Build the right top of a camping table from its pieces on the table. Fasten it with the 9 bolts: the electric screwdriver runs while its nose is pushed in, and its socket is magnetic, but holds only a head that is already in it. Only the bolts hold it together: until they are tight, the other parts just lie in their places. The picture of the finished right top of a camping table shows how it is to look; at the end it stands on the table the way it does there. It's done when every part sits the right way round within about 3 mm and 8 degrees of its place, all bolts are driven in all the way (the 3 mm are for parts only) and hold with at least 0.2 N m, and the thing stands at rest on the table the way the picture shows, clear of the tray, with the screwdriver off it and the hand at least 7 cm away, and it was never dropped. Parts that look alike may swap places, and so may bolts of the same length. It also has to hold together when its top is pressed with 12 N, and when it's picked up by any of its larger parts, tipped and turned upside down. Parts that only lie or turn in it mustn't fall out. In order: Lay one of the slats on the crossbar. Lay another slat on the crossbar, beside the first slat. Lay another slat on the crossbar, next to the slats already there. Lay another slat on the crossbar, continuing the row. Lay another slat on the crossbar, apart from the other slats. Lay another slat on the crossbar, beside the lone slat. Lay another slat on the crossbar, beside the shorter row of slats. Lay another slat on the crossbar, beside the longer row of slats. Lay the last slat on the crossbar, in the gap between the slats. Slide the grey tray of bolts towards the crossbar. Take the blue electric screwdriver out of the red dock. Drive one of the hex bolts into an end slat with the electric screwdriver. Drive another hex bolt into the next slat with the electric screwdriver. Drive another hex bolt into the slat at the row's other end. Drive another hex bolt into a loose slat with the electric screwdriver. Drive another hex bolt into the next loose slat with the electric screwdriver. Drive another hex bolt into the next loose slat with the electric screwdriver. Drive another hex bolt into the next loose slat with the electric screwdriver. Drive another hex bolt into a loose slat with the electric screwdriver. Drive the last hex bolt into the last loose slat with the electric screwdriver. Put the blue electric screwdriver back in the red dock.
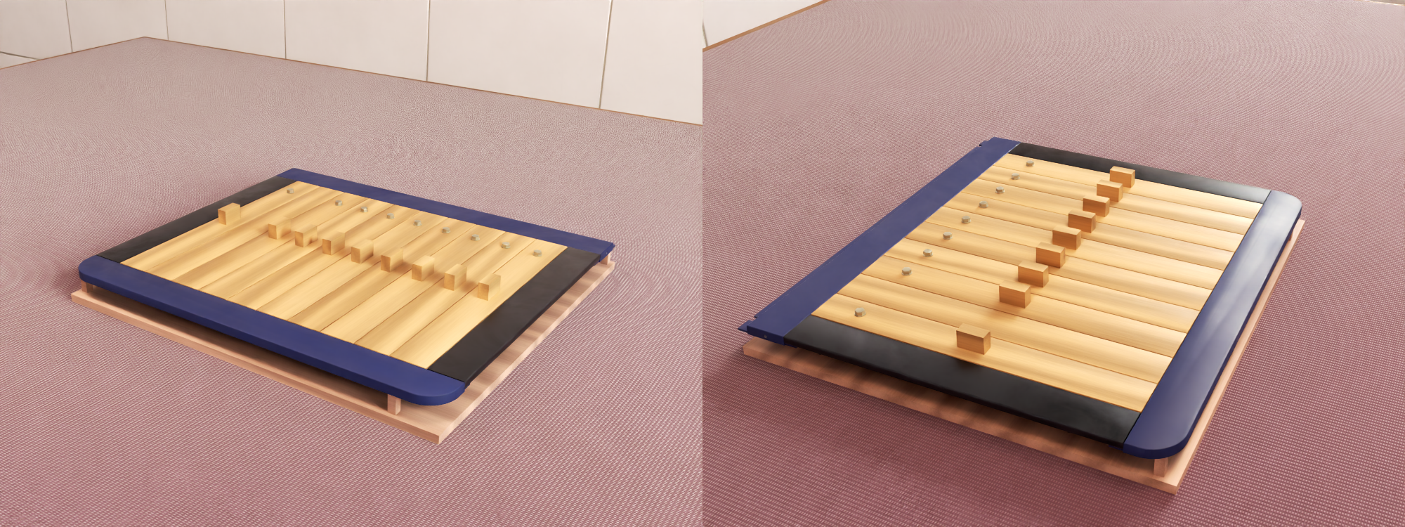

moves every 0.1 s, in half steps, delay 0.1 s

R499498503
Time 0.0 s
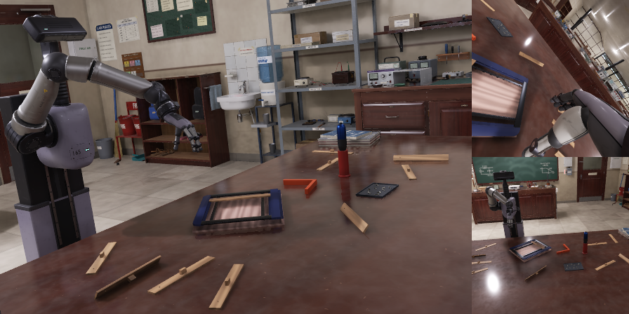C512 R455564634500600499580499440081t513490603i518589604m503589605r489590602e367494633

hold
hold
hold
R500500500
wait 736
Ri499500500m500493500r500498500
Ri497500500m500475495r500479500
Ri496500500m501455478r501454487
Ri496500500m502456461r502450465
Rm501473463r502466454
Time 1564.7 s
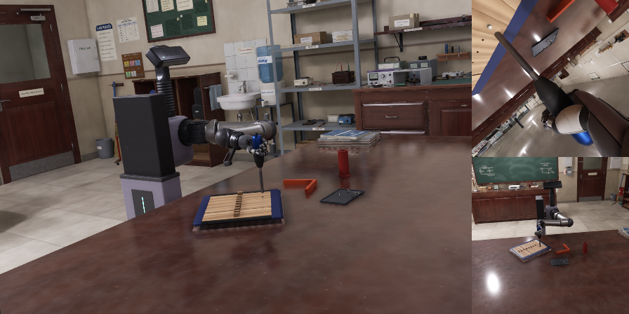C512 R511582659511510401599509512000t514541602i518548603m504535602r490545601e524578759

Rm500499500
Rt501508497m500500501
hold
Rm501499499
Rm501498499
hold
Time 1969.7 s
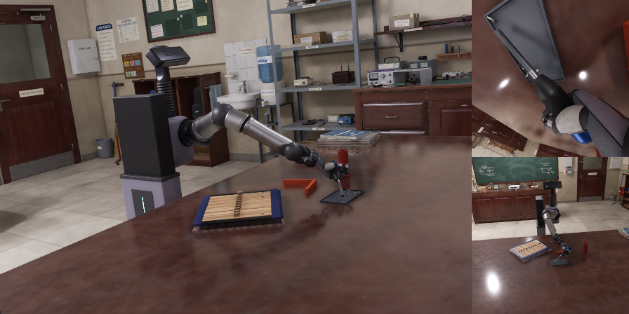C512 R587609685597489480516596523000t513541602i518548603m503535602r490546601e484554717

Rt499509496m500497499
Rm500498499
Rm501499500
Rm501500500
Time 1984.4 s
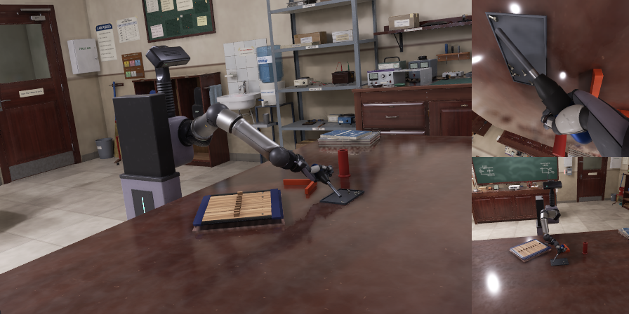C512 R573610686598489517506596526000t514540602i517548603m504534602r490546601e479553716

Rm500500501
hold
Rm500499500
hold
hold
Rm500499500
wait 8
Rm500499500
Rt498509496i500493498
hold
hold
hold
hold
hold
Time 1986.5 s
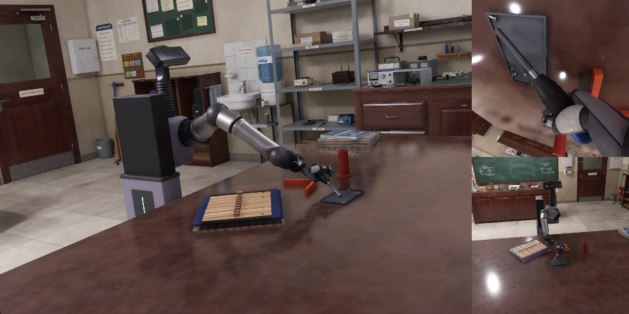C512 R573610686598489517506596526000t513541602i518548603m504535603r490546601e479553716

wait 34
Rt499509496
hold
hold
hold
Rt499508497
hold
hold
Rt499509496
hold
hold
hold
hold
hold
hold
hold
hold
hold
hold
hold
R492498502497496499500
R482500501497490499500
R468502497495480499500
R456504496495470499500
R447504492495462499500
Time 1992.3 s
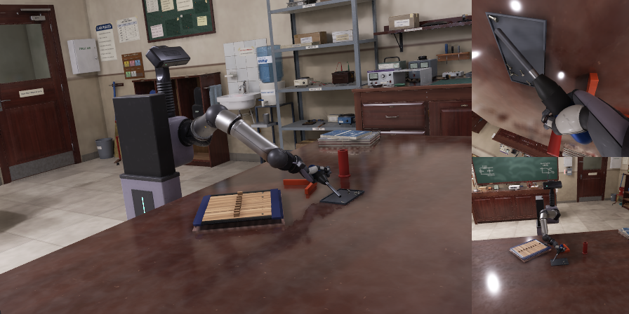C512 R570610685596488524505597525000t513541602i518548603m504535603r490546601e478554715

R443502489496460498500
R440500484497458499500
R441498481498458501500
R449496483498464501500
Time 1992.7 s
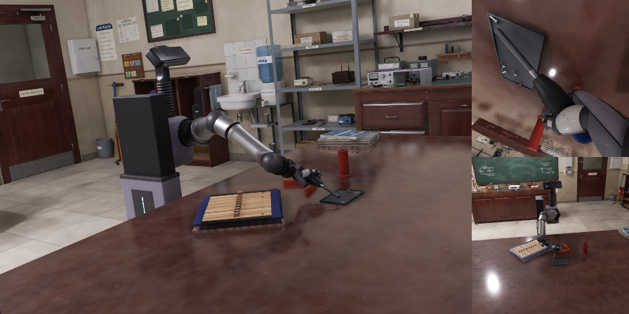C512 R561611683589488545501597524000t513541602i518548603m504535603r490546601e478559713

R459496489498470501500
R474496494
hold
R495496503500496500500
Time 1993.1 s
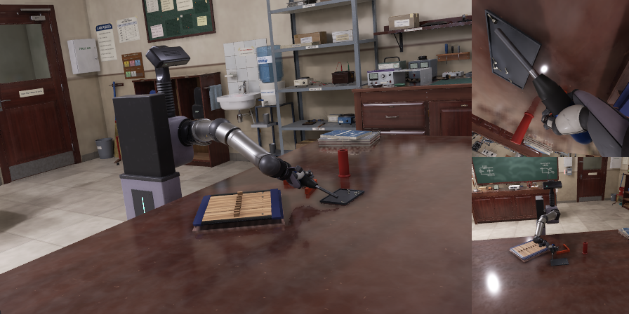C512 R554611681581488558497597524000t513541602i518548603m504535603r490546601e480567712

hold
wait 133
Rm500498499
hold
Ri499492497m500499499
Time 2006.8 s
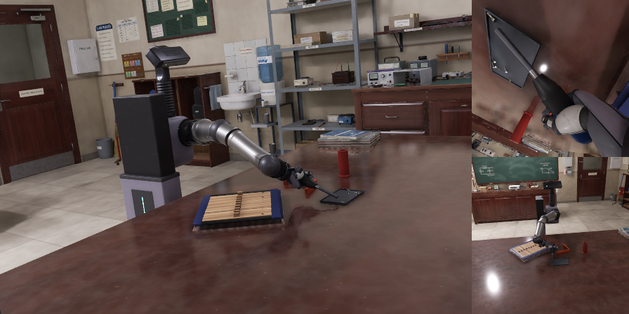C512 R554611681580488559497597524000t513541602i518548603m504535603r490546601e480568712

Rm501500500
Rt500508497m500501501
Rm500499500
Rm500497499
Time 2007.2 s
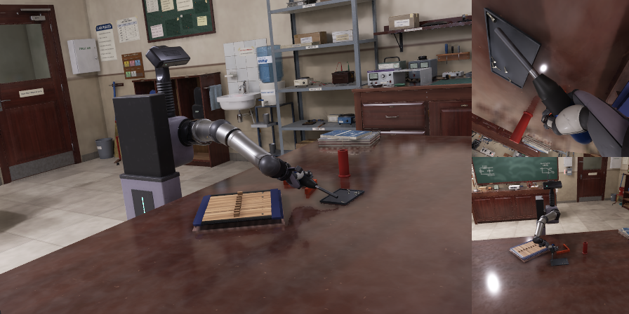C512 R554611681580488559497597524000t513541602i517548603m504536603r490546601e480568712

Rm500498499
Rm500499500
Rm501500500
hold
hold
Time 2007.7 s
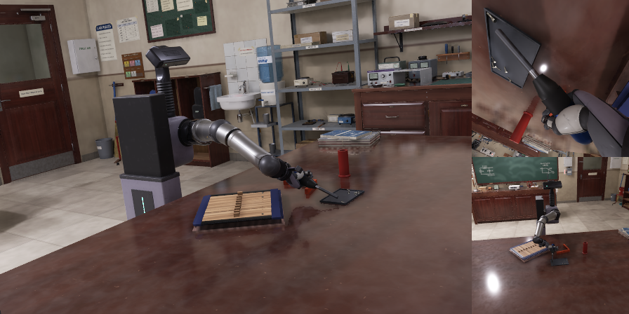C512 R554611681580488559497597524000t513541602i517548603m503535603r490546601e480568712

Rm500496498
Rt499509496m500495497
Ri500493497
Rm500498499
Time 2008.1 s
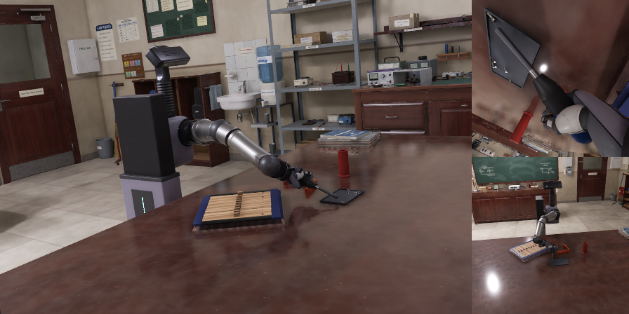C512 R554611681580488559497597524000t514540602i517548603m504535603r490546601e480568712

Rm500499500
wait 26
Rt499508497
hold
hold
hold
Rt499509496
hold
hold
hold
hold
Rt499508497
Rm500498499
hold
hold
Rm501500500
hold
hold
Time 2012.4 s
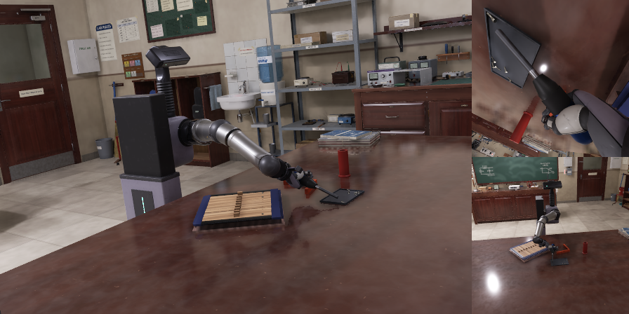C512 R554611681580488559497597524000t513541602i518548603m503535603r490546601e480568712

Rm500496497
Rm500495497
Rm500494496
Rt497509496m500493495
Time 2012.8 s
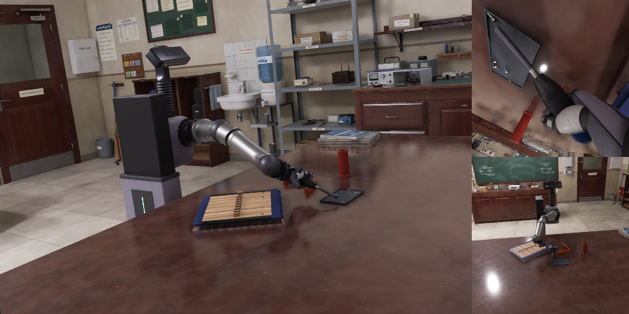C512 R554611681580488559497597524000t514540602i518548603m505536603r490546601e480568712

Ri499494498m500494496
Rm500498499
Rt499509496i499493498m500501501
Rm500501502
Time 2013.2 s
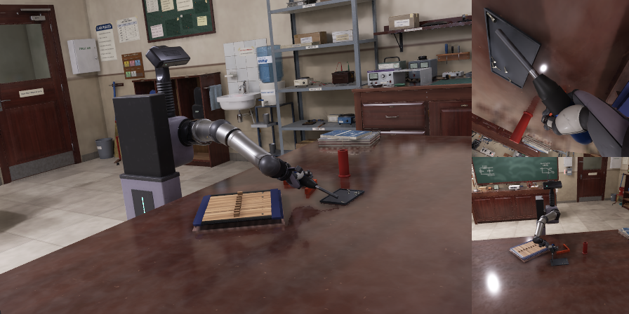C512 R554611681580488559497597524000t513541602i518548603m504534601r490546601e480568712

hold
Ri500492497m500499500
R510490506497504499500
R524480509496508498500
R549464518496514498500
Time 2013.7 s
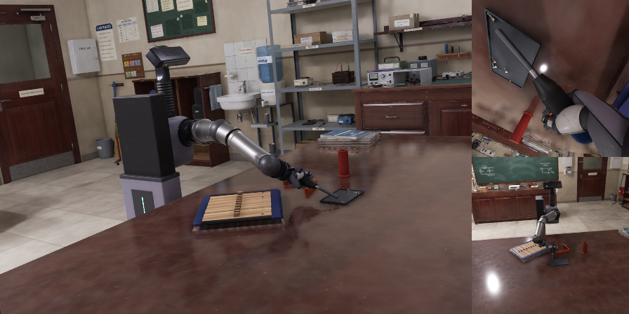C512 R554611681580488558497597524000t513541602i518548603m504535602r490546601e480567712

R571450523495522496500m500500501
R587452538495530499500
R591460549492536502500
R585480564487538510500m500499500
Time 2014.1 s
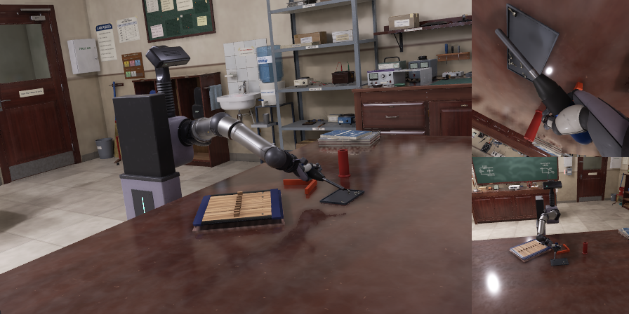C512 R564605684586487550501597522000t513541602i518548603m504535603r490546601e481560714

R578498575486538515500m500499499
R581512580489538518500
R587518582496540516500t499508497
R583528575503536512500m500500501
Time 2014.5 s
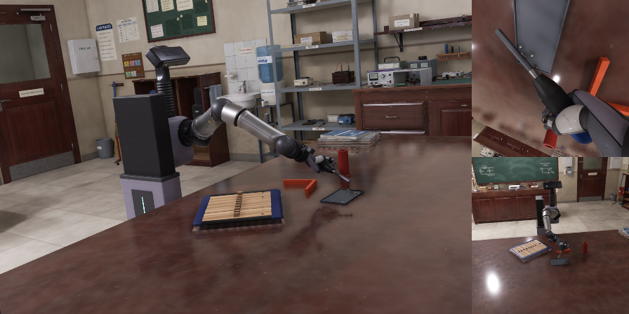C512 R578603694595495532500599517000t513541602i518548603m504535602r490546601e484548720

R568536562505532509500
R543540542506522506500
R522536522m500499500
R508524509m500499499
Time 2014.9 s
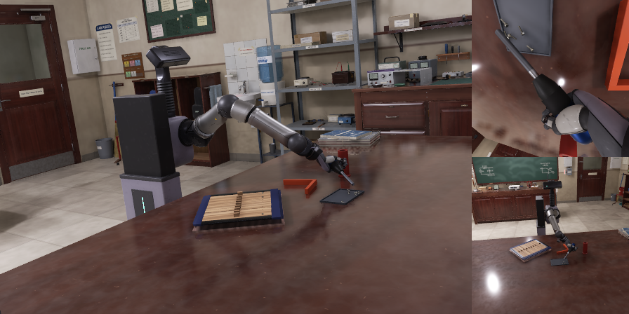C512 R591610704599500513497598519000t513541602i518548603m503535603r490546601e491548724

R500512504
hold
Rm500501501
hold
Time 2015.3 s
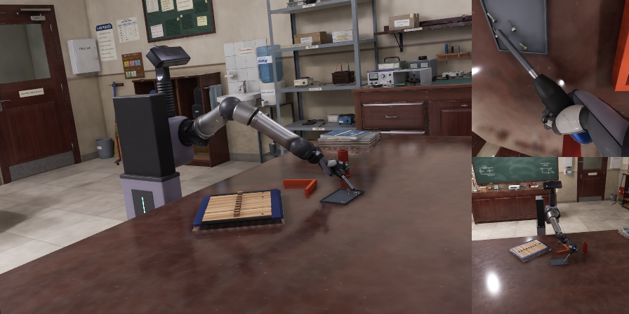C512 R591612705599500512497598520000t513541602i518548603m503535602r490546601e492549724

hold
Rm501499500
hold
Rm500498499
Rm500496497
Rm500496498
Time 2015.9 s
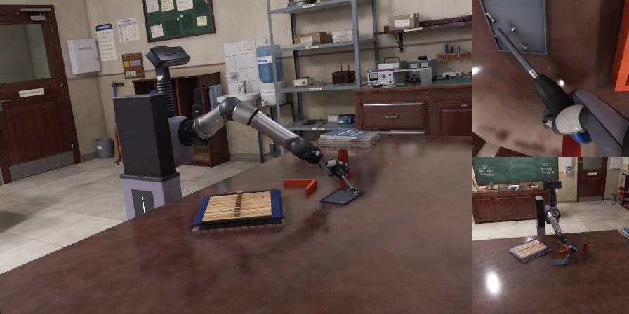C512 R591612705599501512497598520000t513541602i518548603m504536603r490546601e492549724

Rm500499499
Rm500498499
hold
Rm500499500
Rm500500501
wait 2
Rm501499499
hold
Rm500498499
Ri499493498m500496498
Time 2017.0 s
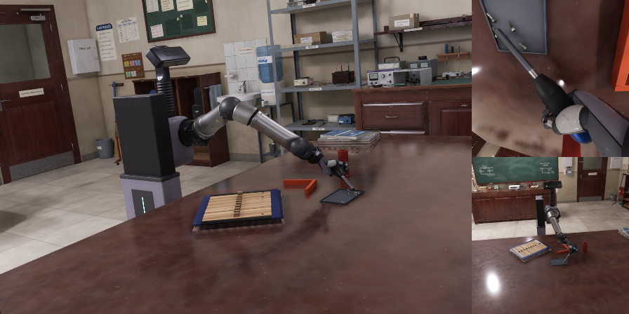C512 R591612705599501512497598520000t513541602i518548603m504536603r490546601e492549724

hold
Rm500499500
Ri500492497m500501501
hold
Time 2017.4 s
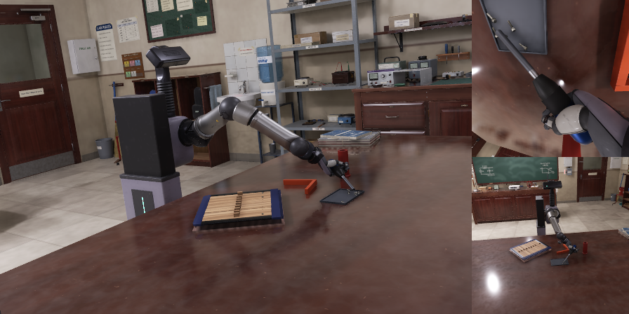C512 R591612705599501512497598520000t513541602i517549603m503535603r490546601e492549724

hold
Ri499493497m501499499
Rm501498499
hold
Rm500496498
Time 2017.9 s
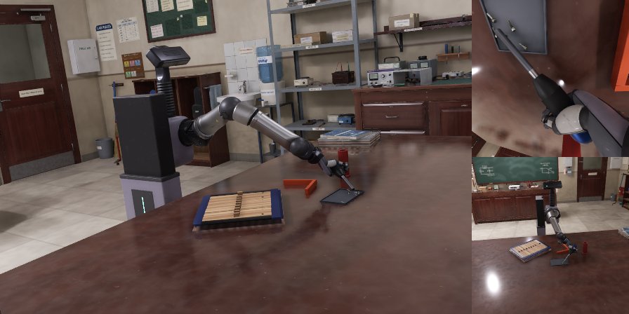C512 R591612705599501512497598520000t513541602i517548603m504536603r490546601e492549724

Rm500495497
Rt498509496m500496498
Rm500498499
hold
Rm500499499
Rm501500500
hold
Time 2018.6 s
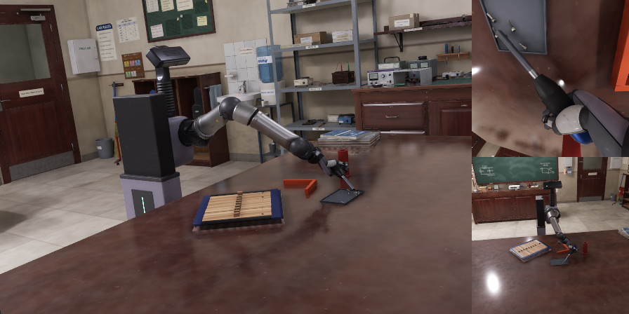C512 R591612705599501512497598520000t513541602i517548603m503535603r490546601e492549724

Rm500499500
Rm500496498
Ri500493498
Rm501498500
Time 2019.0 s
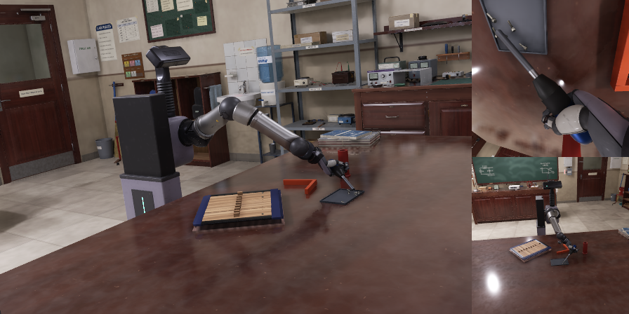C512 R591612705599501512497598520000t513541602i517548603m503535603r490546601e492549724

Rm501501501
Rm500499500
Rm500496497
hold
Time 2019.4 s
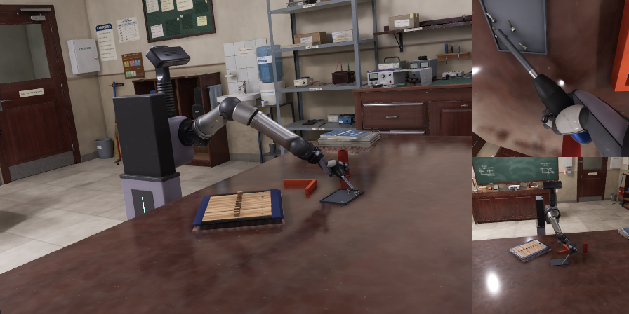C512 R591612705599501512497598520000t513541602i518549603m504536604r490546601e492549724

Rm501499499
Rm501501501
Rm501500500
Rm500496498
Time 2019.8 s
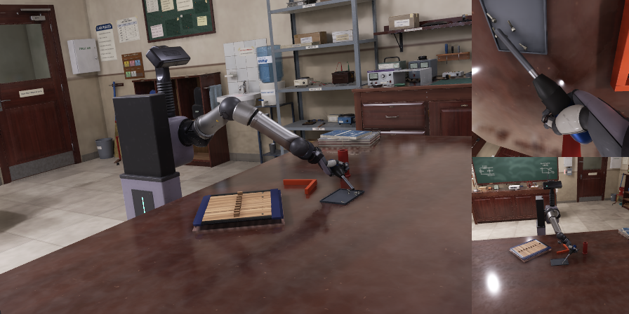C512 R591612705599501512497598520000t513541602i518549603m504537603r490546601e492549724

Rm500495497
Rm500496498
Rm500499500
Rm500498499
Rm501500500
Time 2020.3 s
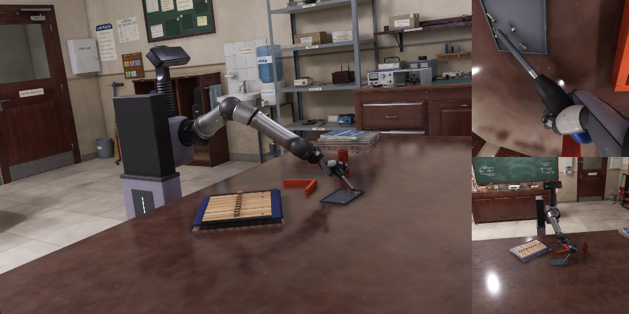C512 R591612705599501512497598520000t513541602i518549603m503535603r490546601e492549724

Rt499508497
hold
Rm500496498
Rm500495497
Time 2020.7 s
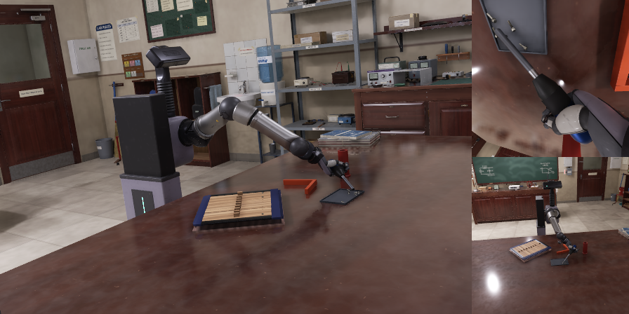C512 R591612705599501512497598520000t513541602i518549603m504536603r490546601e492549724

Rm500497498
Rm500499500
Rm500498499
Rm500500501
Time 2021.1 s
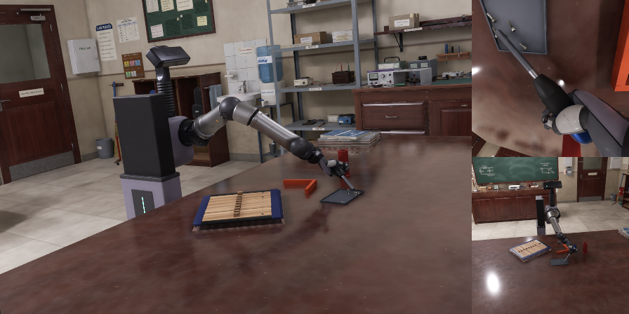C512 R591612705599501512497598520000t513541602i518549603m503536604r490546601e492549724

hold
hold
Rm501498499
hold
hold
Rm500496497
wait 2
Rm500495497
Rt498509496
Rm500496498
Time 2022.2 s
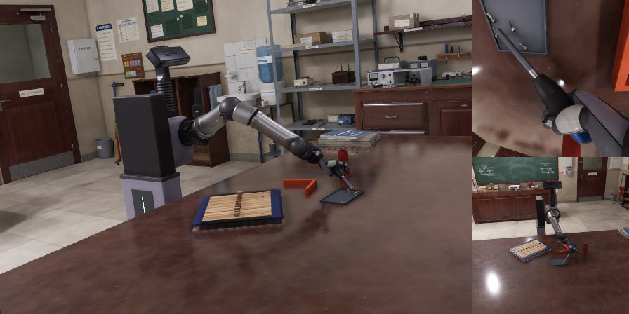C512 R591612705599501512497598520000t514541602i518549603m504535602r490546601e492549724

R497500499498498501500m500498499
R490506494498496501500m500499500
R487510489498494501500m500500501
R487512489498494501500
